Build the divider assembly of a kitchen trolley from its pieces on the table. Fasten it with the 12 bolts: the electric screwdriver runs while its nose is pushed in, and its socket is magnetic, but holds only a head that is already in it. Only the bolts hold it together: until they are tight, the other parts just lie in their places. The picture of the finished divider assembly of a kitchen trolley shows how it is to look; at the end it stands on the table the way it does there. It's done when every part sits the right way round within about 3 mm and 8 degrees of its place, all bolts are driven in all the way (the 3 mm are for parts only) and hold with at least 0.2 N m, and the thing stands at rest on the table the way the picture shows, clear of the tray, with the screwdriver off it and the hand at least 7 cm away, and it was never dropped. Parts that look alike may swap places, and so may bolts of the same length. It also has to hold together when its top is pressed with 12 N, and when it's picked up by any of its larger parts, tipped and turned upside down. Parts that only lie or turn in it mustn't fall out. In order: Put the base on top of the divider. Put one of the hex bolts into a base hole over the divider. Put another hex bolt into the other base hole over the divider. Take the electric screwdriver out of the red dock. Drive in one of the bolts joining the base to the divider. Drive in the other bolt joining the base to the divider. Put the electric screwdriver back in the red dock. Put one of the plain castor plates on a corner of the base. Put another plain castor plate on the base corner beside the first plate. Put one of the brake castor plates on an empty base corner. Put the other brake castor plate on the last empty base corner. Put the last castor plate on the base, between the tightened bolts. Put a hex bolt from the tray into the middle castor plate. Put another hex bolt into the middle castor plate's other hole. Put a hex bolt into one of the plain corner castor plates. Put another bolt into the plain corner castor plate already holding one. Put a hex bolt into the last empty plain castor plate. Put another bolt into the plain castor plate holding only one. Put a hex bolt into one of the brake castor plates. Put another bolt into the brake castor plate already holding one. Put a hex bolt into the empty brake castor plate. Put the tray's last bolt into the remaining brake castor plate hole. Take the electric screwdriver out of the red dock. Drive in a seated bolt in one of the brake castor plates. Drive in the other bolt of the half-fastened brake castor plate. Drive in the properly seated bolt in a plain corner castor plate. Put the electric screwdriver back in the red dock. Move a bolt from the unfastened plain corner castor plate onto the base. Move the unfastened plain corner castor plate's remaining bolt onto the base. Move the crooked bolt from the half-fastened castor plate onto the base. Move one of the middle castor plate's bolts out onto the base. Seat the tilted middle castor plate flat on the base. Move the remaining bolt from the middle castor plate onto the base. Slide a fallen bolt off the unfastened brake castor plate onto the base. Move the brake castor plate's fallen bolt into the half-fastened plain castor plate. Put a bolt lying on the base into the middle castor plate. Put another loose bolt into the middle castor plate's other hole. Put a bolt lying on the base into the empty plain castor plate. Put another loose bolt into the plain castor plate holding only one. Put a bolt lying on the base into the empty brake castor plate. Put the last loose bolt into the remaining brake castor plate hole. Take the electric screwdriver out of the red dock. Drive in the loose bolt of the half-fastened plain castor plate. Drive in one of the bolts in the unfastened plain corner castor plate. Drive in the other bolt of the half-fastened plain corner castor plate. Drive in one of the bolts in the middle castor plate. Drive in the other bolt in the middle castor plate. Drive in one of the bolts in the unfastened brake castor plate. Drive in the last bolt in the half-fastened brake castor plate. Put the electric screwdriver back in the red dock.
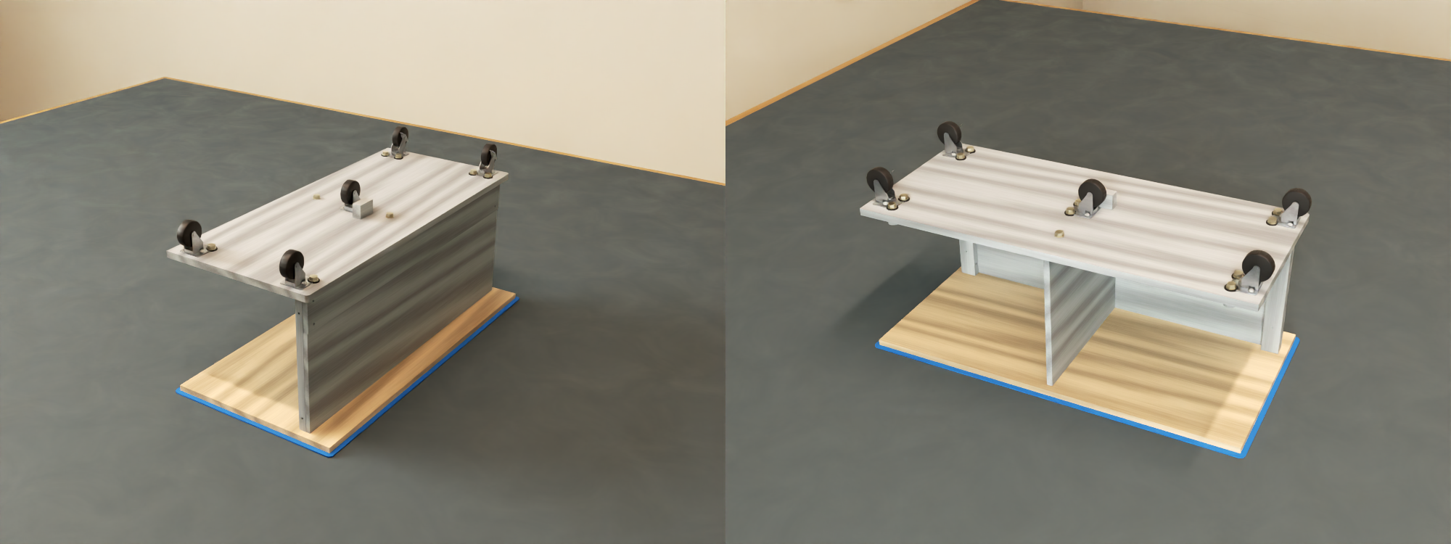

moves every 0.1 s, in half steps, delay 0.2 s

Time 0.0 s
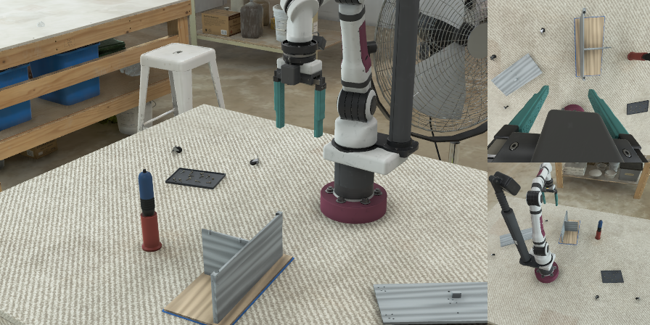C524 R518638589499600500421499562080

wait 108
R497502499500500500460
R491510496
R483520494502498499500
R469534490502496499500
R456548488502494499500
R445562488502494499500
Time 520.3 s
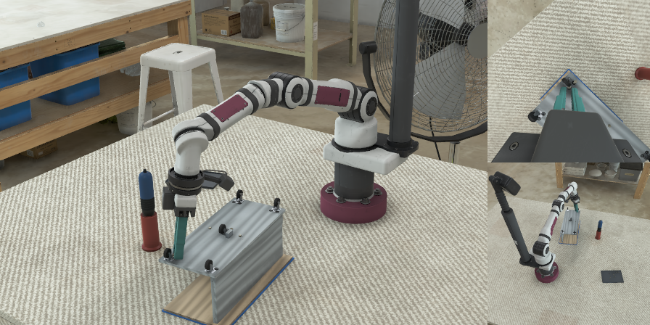C524 R455691563484599500484498599010

R502456527498508492500
R501456546494514485500
R500460567490520478500
R499468586488526475500
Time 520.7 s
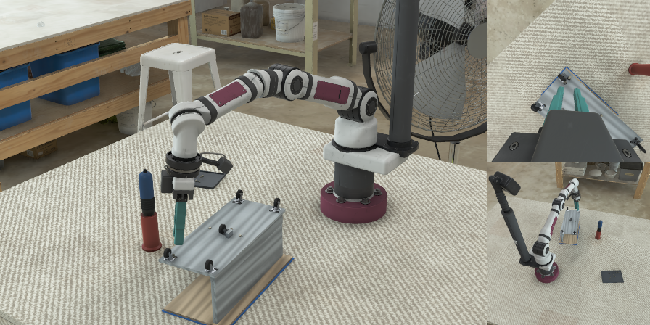C524 R456683567488599498488500599020

R498478596486530471500
R499488602486532471500
R500498604486534471500
R500506604487534473500
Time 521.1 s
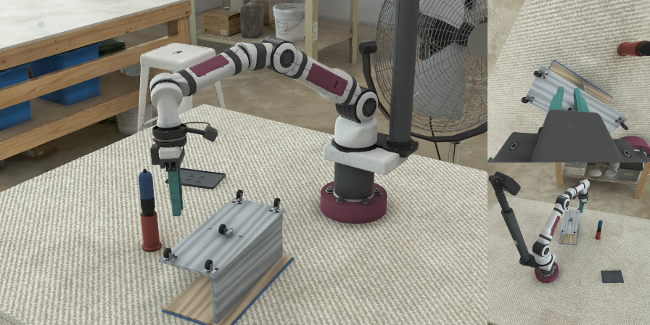C524 R455677585505599489508511599020

R496514601487536473500
R496518601486536476500
R496522601485536478500
R496524601485538478500
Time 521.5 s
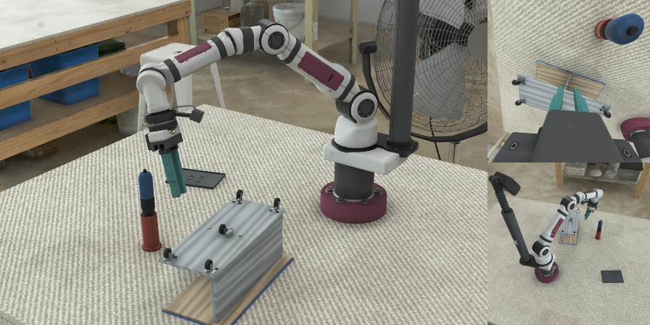C524 R454679606520595475536517592020

R497524599485540481500
R497526599486540483500
R499526598484540484500
R499526598482542485500
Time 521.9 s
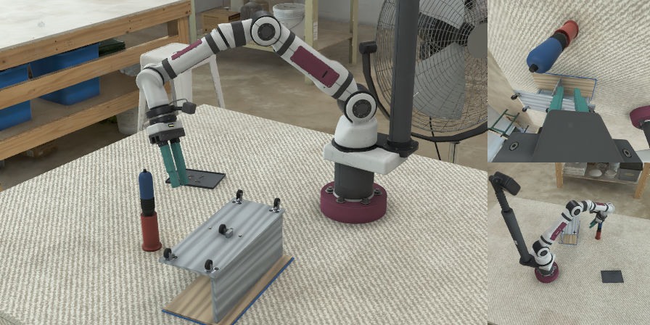C524 R453684627523588457562520575020

R499528598483544487500
R500530597484546488500
R503530597482546489500
R505530596482546489500
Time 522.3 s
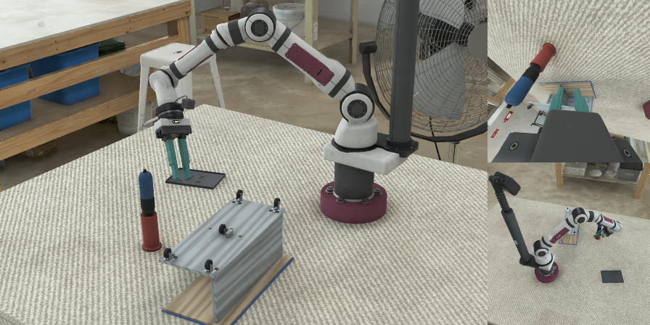C524 R453689648516578440585521549020

R504532595481546490500
R504532595481548490500
R507534595479548491500
R509538596480550493500
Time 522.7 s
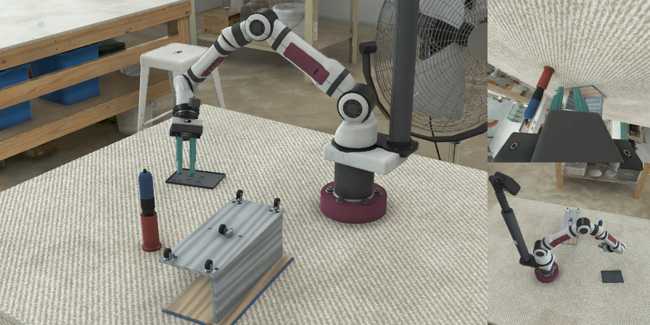C524 R453696668498568426597519514020

R511540595481550495500
R514540596479550496500
R515540598480552498500
R516538599480552498500
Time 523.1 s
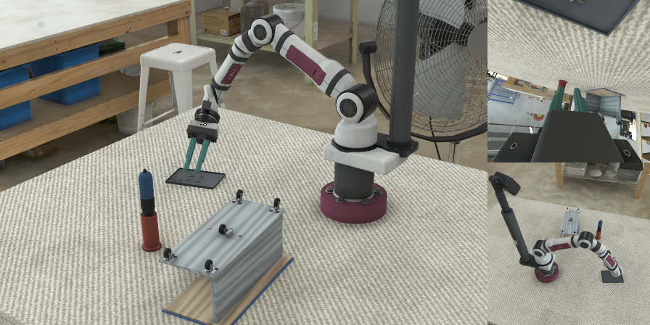C524 R455704689473556422596513476020

R518538598481550499500
R518536591484548500500
R518532580487542501500
R516526560488532500500
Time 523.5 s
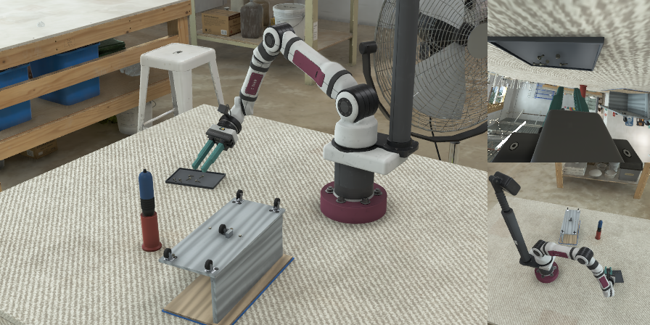C524 R458712710445544429581505441020

R512518541493522500500
R506510522497512499500
hold
hold
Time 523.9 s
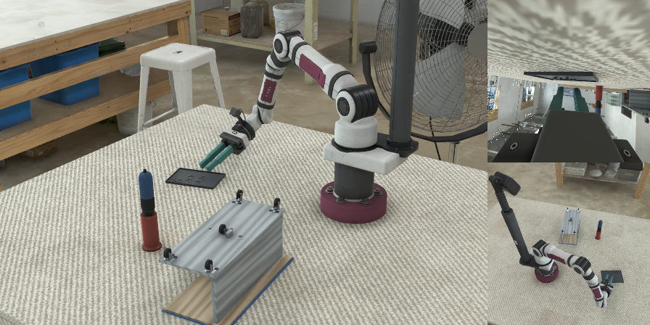C524 R461716721431539439567500425020

hold
R500500500
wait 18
R497504499
R494510497500502500494
R491516496
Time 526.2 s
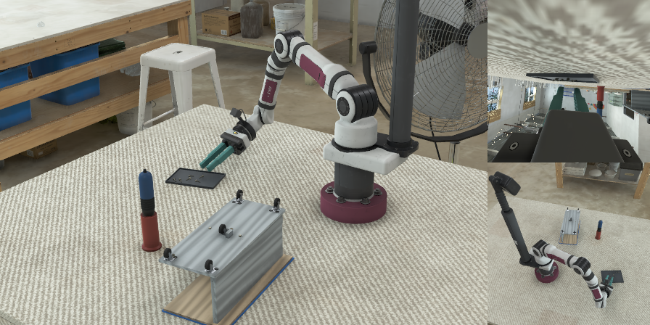C524 R461716721431539439566500425020

R492518498
R492516498500500500494
R495514499
R497510499
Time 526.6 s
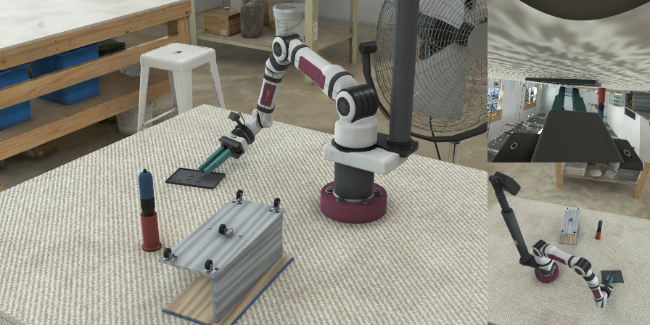C524 R460719721430539440565500424014

hold
hold
R500500500500500500496
hold
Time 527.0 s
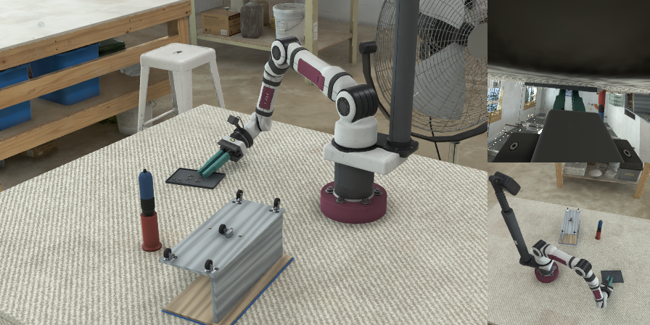C524 R459721721430539440566500424012

R500500500500500500497
hold
hold
hold
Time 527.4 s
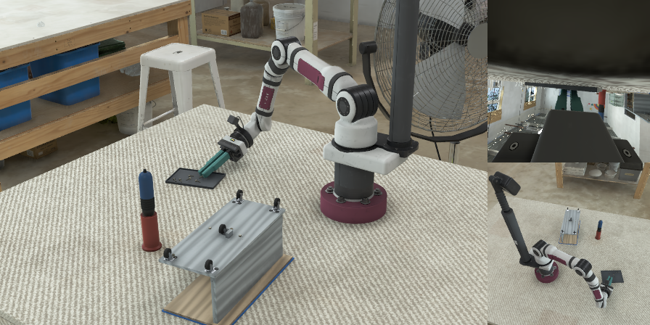C524 R459721721430539440565500424006

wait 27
R500496500
R500490500
R500482496503498501500
R498474489503494501500
R491468473505486501500
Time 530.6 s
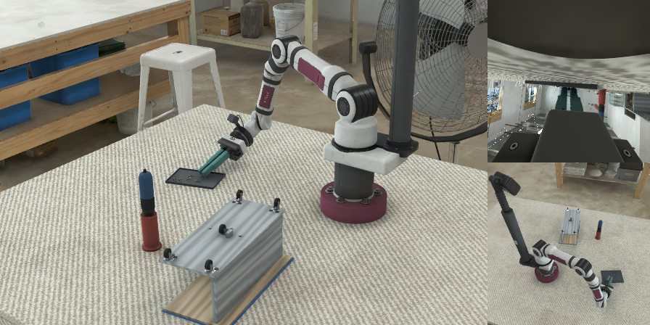C524 R459720721430539440566500424006

R487466454511478503500
R483468431516466504500
R481472414519456505500
R481474403522452506500
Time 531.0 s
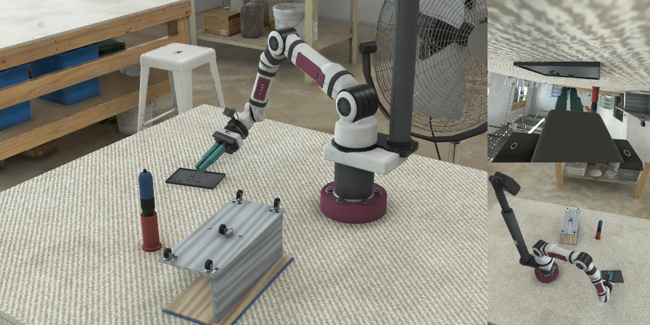C524 R457713713437542435574506433006

R483476399523450508500
R486476400521448509500
R489474400521448509500
R489474398522448510500
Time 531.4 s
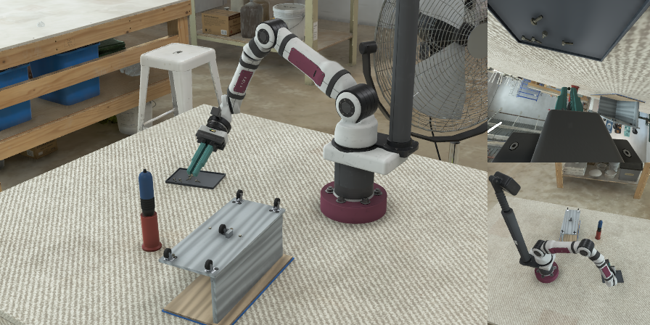C524 R453708693460552424592519464006

R492474398520448511500
R495474399521450513500
R496476401520450514500
R499476402520450514500
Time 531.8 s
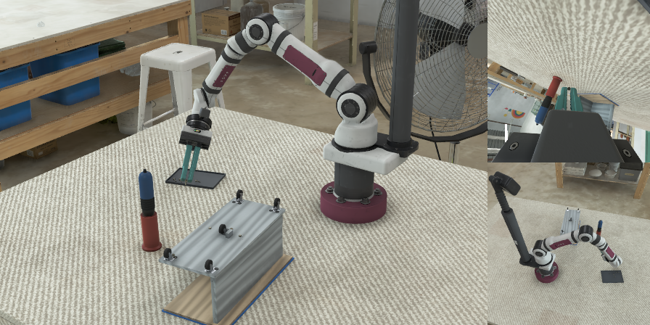C524 R452703672485562423596528504006

R501476402520450514500
R504476403518450515500
R506476402518452515500
R509478400517452518500
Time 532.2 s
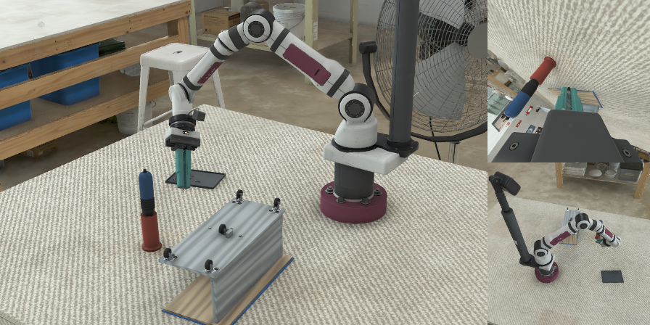C524 R452698651504573432584534542006

R512478401517452518500
R513478402515452519500
R516476403515454519500
R521476405515456519500
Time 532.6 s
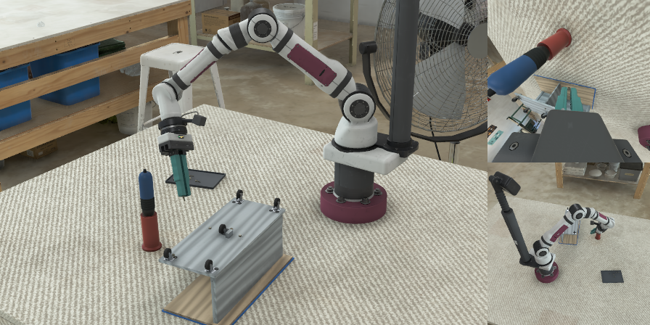C524 R455693630516583446559536573006

R522476406515456522500
R524476405513456523500
R527476406513456523500
R527476406513458523500
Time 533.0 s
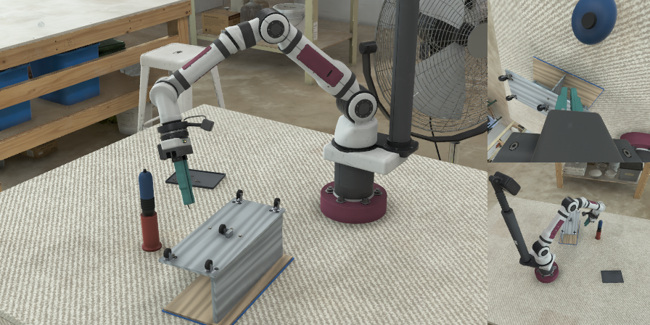C524 R459688610518591463526532591006

R527480406511458524500
R527484406510460525500
R526488404510460525500
R525490403509460527500
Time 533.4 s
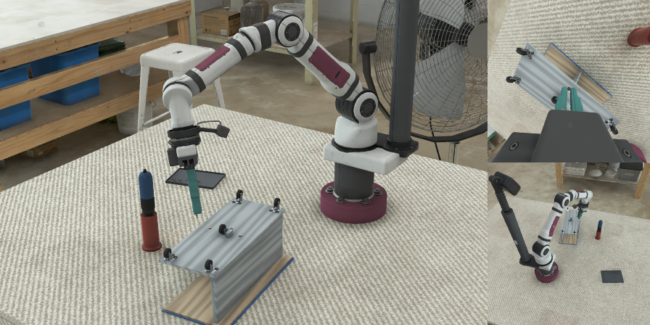C524 R465683590511597477491524597006

R525492403507460528500
R526498404506462527500
R527502406505466525500
R523512420502472520500
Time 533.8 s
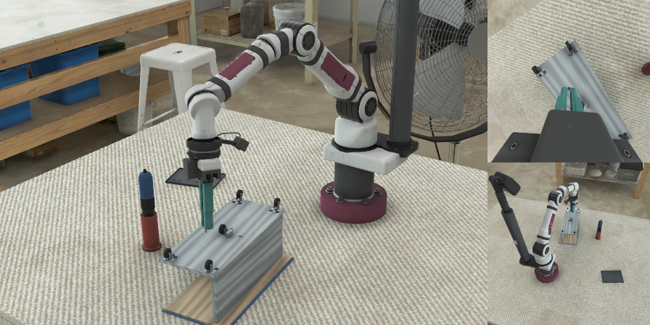C524 R471681569497599485459512590006

R520520438502478515500
R509526460501486509500
R502528476499492505500
R498524489
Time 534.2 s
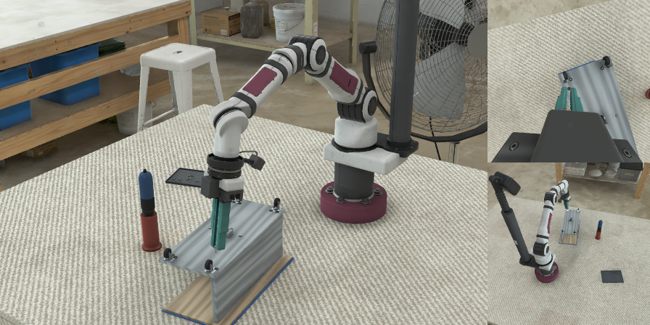C524 R476684554486598487441503581006

R500516496
R499508498
hold
hold
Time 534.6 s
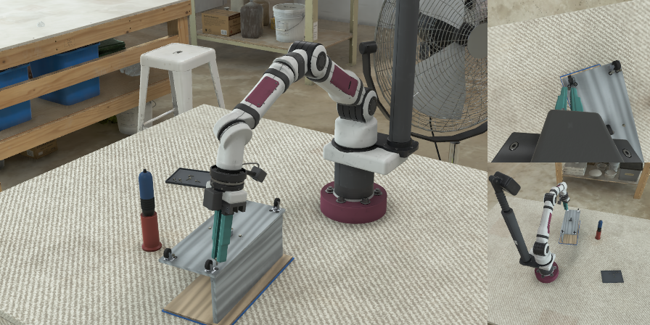C524 R476688552485598486440503580006

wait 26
R500502500
R498506501
R497508499
R497508499
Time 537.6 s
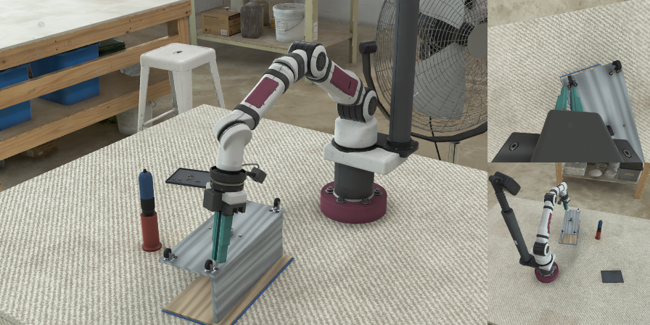C524 R476688552485598485440503580006

R500506500
R500506500
R500504500
hold
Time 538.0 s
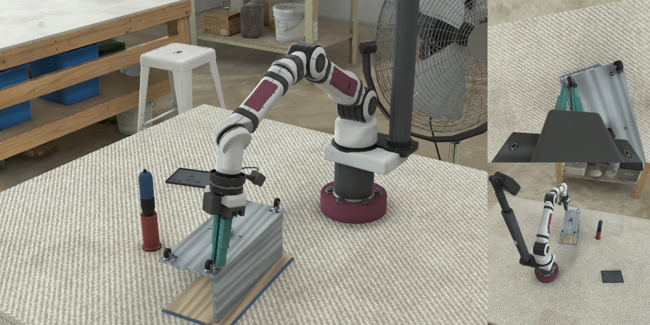C524 R476690552485598485440503580006

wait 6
R502502499
R502504496
R501504497501502502500
hold
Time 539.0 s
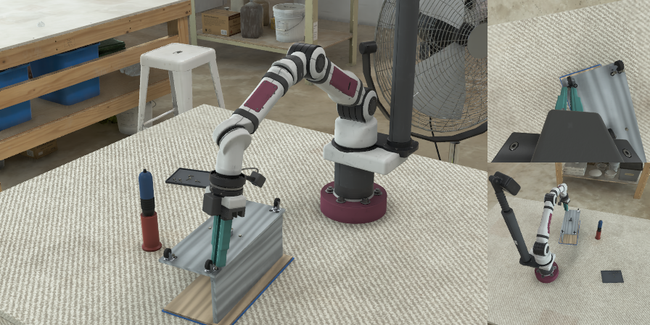C524 R476691552485598485440503580006

R500504500500500500500
R500504500
R500504500
R500504500
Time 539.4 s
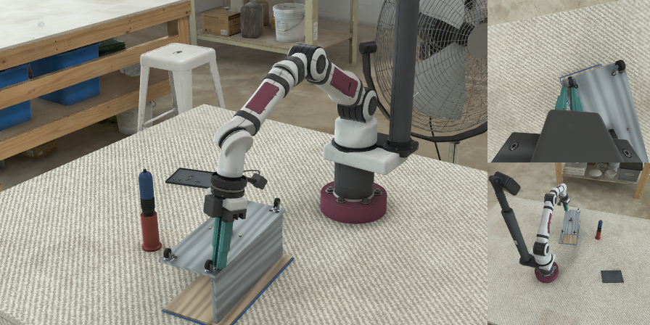C524 R476691551485598486440502580006

hold
hold
hold
hold
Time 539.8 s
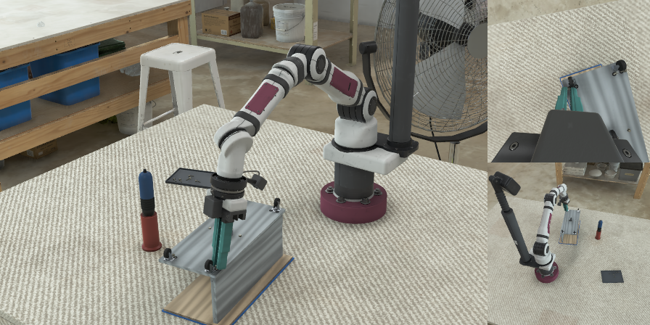C524 R476692551485598486440502580006

hold
hold
hold
hold
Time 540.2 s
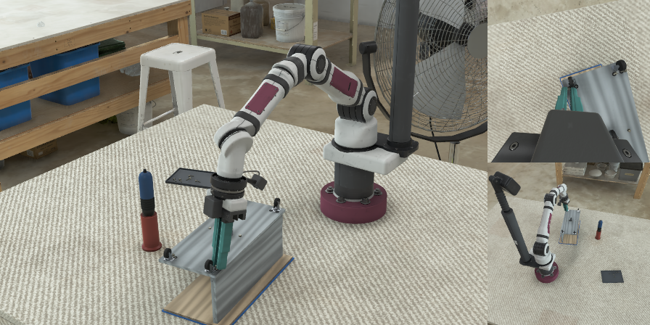C524 R476692551485598486440502580006

hold
R501504502
R501504502500502500500
R501504502500506500500
R499504503502512499500
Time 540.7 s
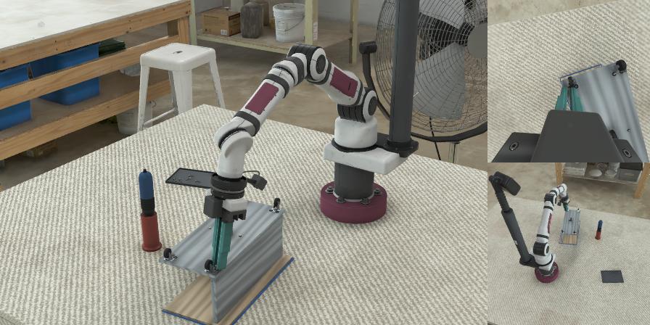C524 R476692551485598486440502580006

R498504501502516499500
R500504500500518500500
R500502500500520500500
R500502500500520500500
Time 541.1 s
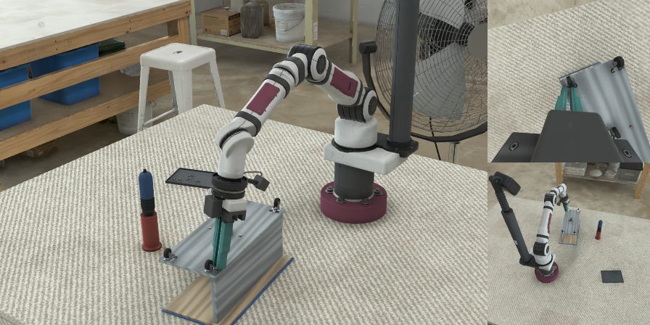C524 R476692552484598487446502584006

R500502500500518500500
R500502500500512500500
hold
hold
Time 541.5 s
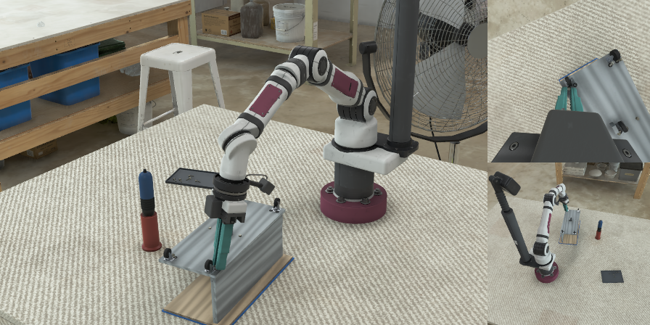C524 R476692551482598489459502591006

hold
hold
hold
R500502500502500499500
hold
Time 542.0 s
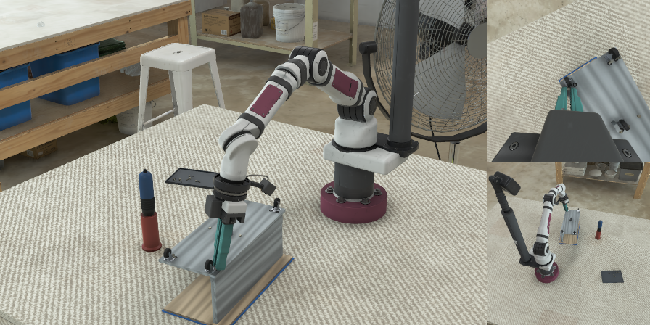C524 R476692551481598489461503592006

hold
hold
hold
hold
hold
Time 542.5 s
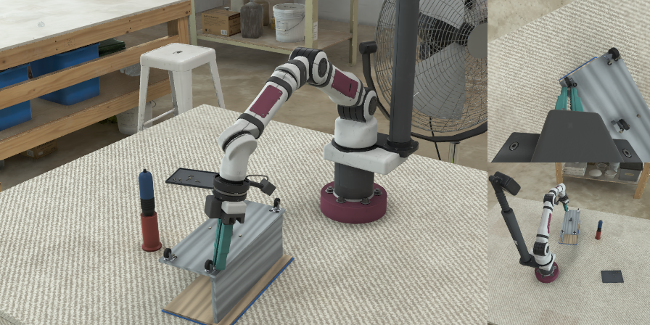C524 R476692551482598490461502592006

hold
hold
hold
hold
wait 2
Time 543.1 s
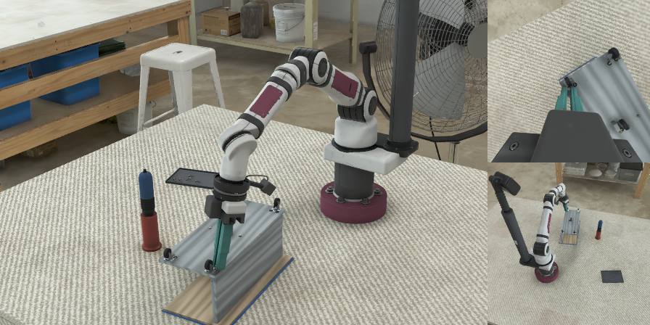C524 R476692551482598490461502592006

hold
hold
hold
hold
hold
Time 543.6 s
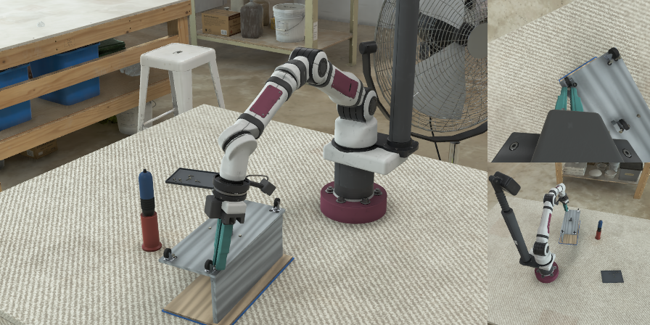C524 R476692551482598490461502592006

R500502500500500500504
hold
R500500500
R500494500
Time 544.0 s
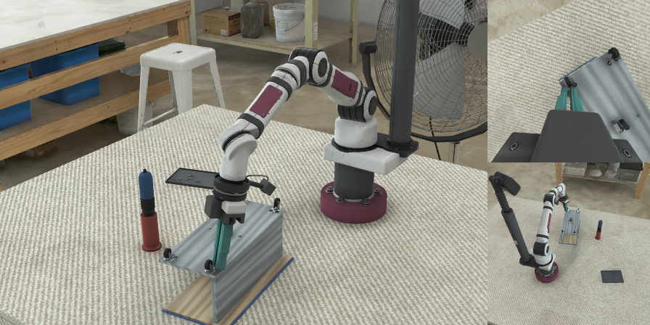C524 R476692552482598490461502592010

R501484502
R505472504499500498500
R504462514498506497510
R498454529495512491500
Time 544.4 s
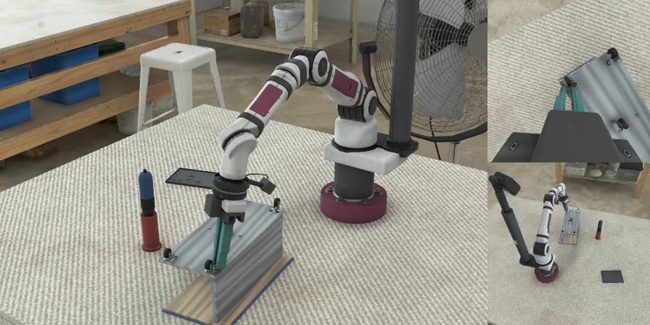C524 R476690552482598490461502592010

R490456547489522485500
R484462569485532478500
R479472584482540473500
R472484592482544469500
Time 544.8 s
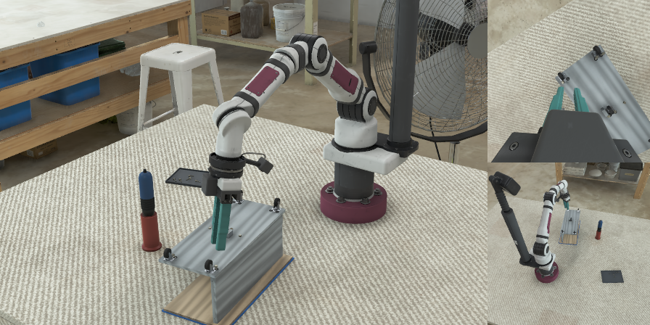C524 R475682558487598487470508595020

R469496599482544469500
R466506601482544469500
R465514599483546471500
R463520595484544472500
